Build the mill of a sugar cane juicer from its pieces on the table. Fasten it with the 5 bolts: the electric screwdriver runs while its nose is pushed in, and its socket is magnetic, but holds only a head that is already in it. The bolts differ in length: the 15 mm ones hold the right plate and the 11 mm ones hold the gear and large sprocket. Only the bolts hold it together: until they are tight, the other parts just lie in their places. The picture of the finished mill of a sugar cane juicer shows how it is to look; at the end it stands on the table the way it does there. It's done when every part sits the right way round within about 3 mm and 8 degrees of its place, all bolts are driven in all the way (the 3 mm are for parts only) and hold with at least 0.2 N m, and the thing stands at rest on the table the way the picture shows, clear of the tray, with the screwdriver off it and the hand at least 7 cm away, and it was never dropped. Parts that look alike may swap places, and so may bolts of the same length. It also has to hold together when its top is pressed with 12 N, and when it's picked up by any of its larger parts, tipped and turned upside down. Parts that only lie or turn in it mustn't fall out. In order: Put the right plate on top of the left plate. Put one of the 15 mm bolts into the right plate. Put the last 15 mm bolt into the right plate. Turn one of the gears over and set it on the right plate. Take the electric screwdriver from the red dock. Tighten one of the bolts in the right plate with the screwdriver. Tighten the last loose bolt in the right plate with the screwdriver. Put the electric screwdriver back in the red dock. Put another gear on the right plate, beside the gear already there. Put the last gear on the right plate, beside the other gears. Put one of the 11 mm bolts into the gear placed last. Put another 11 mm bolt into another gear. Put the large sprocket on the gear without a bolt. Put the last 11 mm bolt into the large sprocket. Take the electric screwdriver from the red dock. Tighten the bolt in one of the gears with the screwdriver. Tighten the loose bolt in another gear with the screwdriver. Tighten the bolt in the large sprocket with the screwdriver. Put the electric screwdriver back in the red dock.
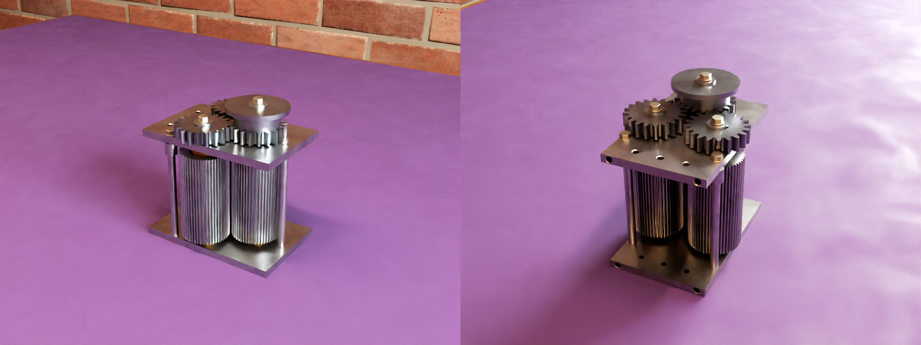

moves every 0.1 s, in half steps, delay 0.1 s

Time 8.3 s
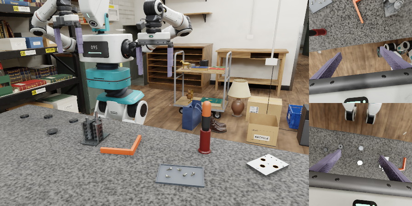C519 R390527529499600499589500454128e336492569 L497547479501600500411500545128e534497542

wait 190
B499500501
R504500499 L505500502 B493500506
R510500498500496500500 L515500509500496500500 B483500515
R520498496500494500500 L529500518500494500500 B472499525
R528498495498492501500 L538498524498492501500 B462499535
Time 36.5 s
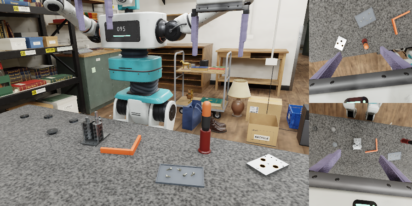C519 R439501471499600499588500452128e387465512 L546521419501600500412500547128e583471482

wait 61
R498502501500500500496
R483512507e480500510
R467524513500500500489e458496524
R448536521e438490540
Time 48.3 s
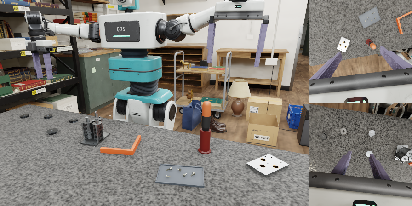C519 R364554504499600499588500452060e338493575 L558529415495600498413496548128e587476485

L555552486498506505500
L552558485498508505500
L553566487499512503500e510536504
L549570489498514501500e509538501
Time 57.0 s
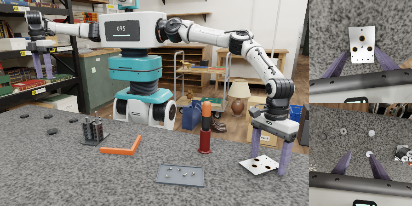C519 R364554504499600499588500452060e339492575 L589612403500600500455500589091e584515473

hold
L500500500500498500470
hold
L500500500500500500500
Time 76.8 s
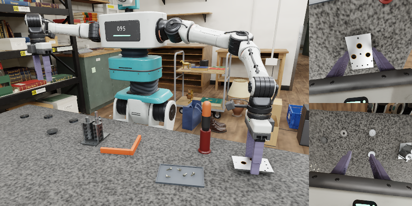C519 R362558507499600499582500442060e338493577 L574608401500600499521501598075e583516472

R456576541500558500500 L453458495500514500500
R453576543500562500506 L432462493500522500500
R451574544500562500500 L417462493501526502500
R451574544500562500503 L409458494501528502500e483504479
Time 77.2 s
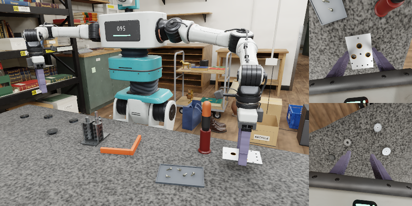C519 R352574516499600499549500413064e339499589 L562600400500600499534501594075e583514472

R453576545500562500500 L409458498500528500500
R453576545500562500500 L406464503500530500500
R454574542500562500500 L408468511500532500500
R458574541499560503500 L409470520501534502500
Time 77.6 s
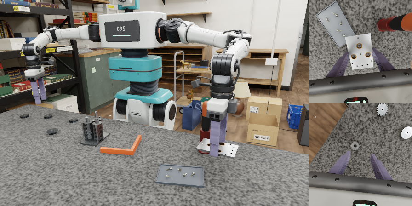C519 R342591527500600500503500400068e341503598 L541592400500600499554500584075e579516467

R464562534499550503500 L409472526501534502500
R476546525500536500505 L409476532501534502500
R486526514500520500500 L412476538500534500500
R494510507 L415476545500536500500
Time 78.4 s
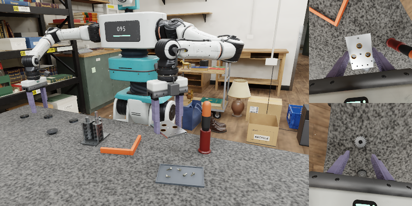C519 R335604534499600501468500405073e343505601 L503582418500600499590501544075e569520459

L421484549502534499500
L421484551502536499500
L420482552501536502500
L419482550501536502500
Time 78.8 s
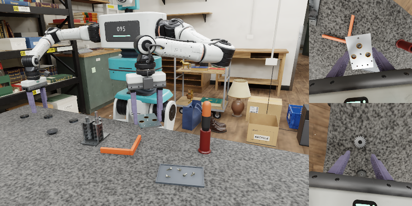C519 R335604533499600501468500405070e343505601 L486579429500600500598500518075e558523453

L417482551500536500500e433504473
L416482553500534500500e430486472
L414482554501534502500e427480474
L415484552501536502500e426476476
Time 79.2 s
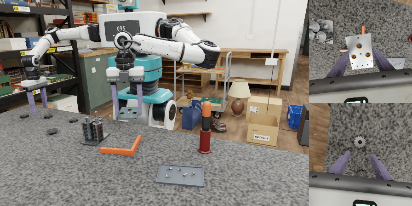C519 R335604533499600500468500405070e343505601 L467575441500600500600500491075e544524447

L426486545501532502500
L440488537501526502500
L458500525501518502500
L475512512500510500500
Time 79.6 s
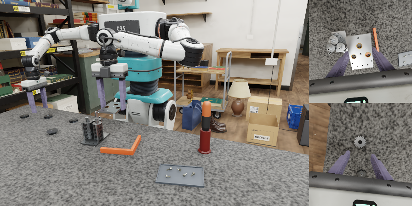C519 R335604534499600501468500405070e343504601 L453573451499600501595501469075e528521444

L489516504
hold
hold
hold
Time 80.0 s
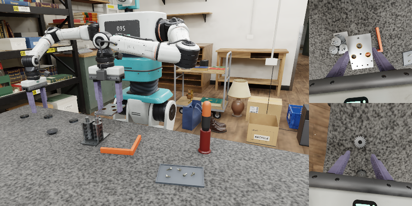C519 R335604533499600500468500405070e343504601 L450576452499600501594501467075e525522444

hold
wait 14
L490498506
L473500513
L451502524498500501500
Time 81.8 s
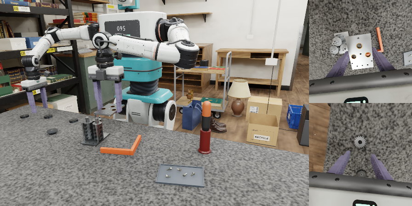C519 R335604533499600500468500405070e343504601 L449576453499600501594501467075e524522444

L434502535
L427502538
L434504533
L449510523
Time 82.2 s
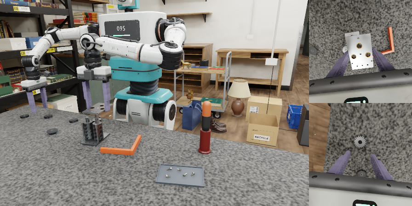C519 R335604534499600501468500405070e343504601 L435577460500600500594500467075e510523445

L469520515
L486520508
hold
hold
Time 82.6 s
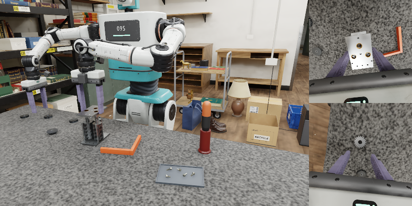C519 R335604533499600500468500405070e343504601 L429581463499600500594501467075e503525448

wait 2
L500498500
hold
L501500502
L501502502
L501502502
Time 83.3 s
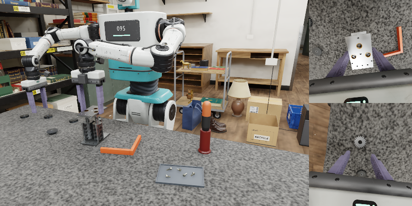C519 R335604534499600500468500405070e343504601 L429581463499600500594501467075e503525448

L500502500
L500502500
L500502500
L500504500
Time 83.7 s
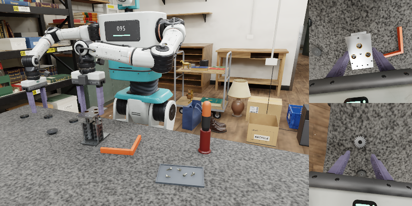C519 R335604534499600500468500405070e343504601 L429582463499600500594501467075e503526448

L499506498
L499508498
L499508496
L499506496
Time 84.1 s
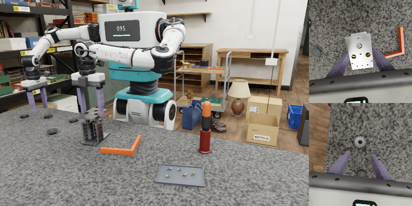C519 R335604534499600500468500405070e343504601 L429584463499600501594501467075e503527448

L499504498497498499500
L501504497497496499500e499494498
L500502500
L500498500500504500500
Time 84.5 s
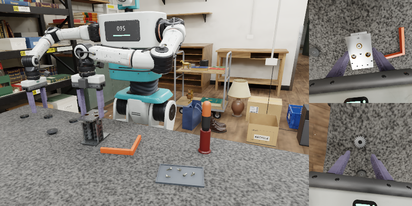C519 R335604534499600500468500405070e343504601 L429586463499600500595500468075e503527448

L500498500
L501500497500498500500
hold
L502500499498502501500
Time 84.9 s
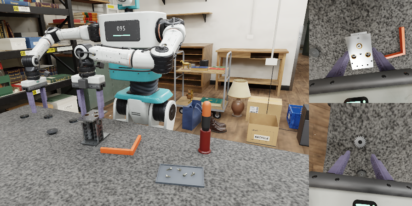C519 R335604534499600500468500405070e343504601 L429586463499600500595501468075e503527448

L502502499498504501500
L502504499
L502504499499500498500
L502506499
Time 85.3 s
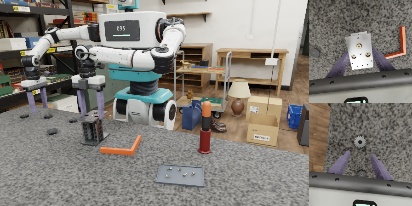C519 R335604534499600500468500405070e343504601 L429587463499600500594501467075e503527448

L502504499500498500500
L502502499500496500500
L500502500
L500502500499504498500
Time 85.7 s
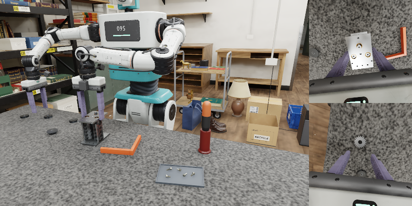C519 R335604534499600500468500405070e343504601 L429588463499600500595501468075e503528448

hold
L501500497500498500500
hold
L502500499500502500500
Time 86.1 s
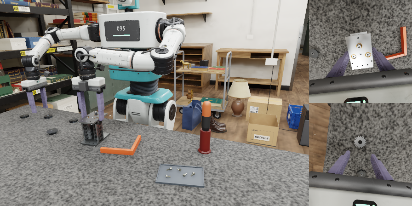C519 R335604534499600500468500405070e343504601 L429589463499600500595501467075e503528448

L502502499
L502504499500496500500
L502506499
L501506497497504499500
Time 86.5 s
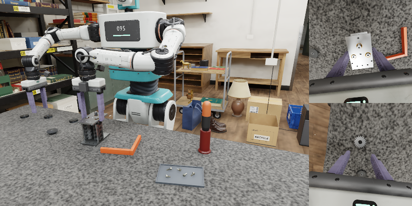C519 R335604534499600500468500405070e343504601 L428589463499600500595501468075e503528448

hold
L500506500500496500500
L500504500500496500500
L499502498500504500500
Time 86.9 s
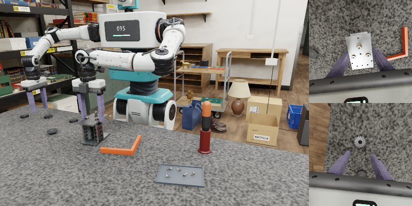C519 R335604534499600500468500405070e343504601 L428591463499600500595501468075e503529449

hold
L499502498500498500500
R500500500
L499500498498502501500
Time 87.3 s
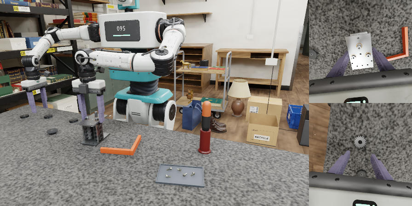C519 R335604534499600500468500405070e343504601 L428591463499600500595501467075e503529449

L499500498498504501500
L499500498500502500500
L499500498500500500500
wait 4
L499500498498500501514
L499504498
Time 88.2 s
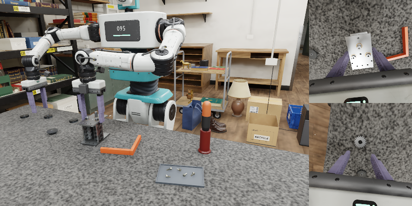C519 R335604534499600500468500405070e343504601 L428591463499600500594501467075e503529449

hold
hold
hold
L501500502
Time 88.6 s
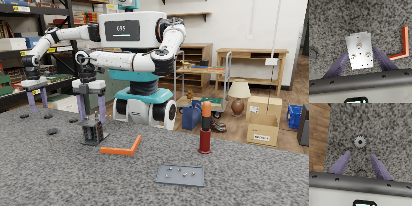C519 R335604534499600500468500405070e343504601 L428591463499600500595501467089e503529449

hold
hold
hold
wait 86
L500490500
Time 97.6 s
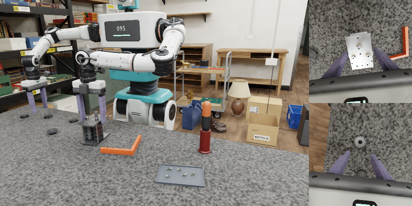C519 R335604534499600500468500405070e343504601 L429591463499600500594501467089e503529449

L502470499
L503450497500498500496
L505440496
L510432494500494500487
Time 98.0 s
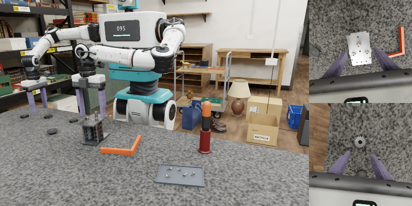C519 R335604534499600500468500405070e343504601 L429584462499600500595501468088e503527448

L521428487500490500500e512450482
L526424479502488499487e523424478
L529416475502486499500e527416481
L529410475500484500488e526418485
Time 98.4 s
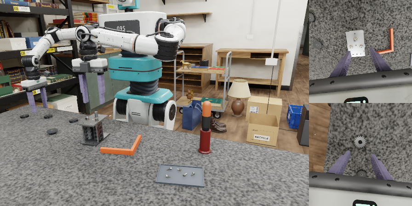C519 R335604534499600500468500405070e343504601 L433567459499600500597501475063e506515444

Re501502502 L531410476499484498500e529418491
L533408476501482497487e531416496
L534408473502480499500e535418501
L543422468502478499487e545432505
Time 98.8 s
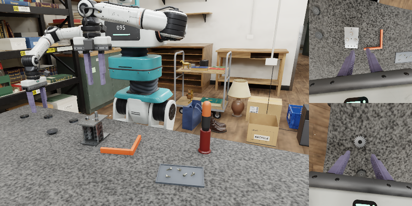C519 R335603533499600500468500405070e342504601 L440547453499600499599501488038e513497442

L554434459500472500500e557444507
L566460450500464500494
L569498442500462500500
L567532441502462499500
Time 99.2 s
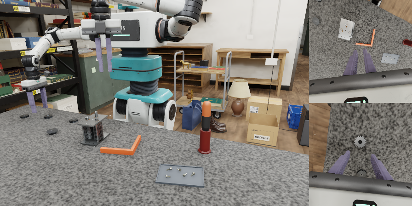C519 R335604534499600500468500405070e343504601 L453535443499600499599501512019e526486443

L562552445501464497500e560524504
L558564451499468498500
L555568454497470499500
L555570454500470500500
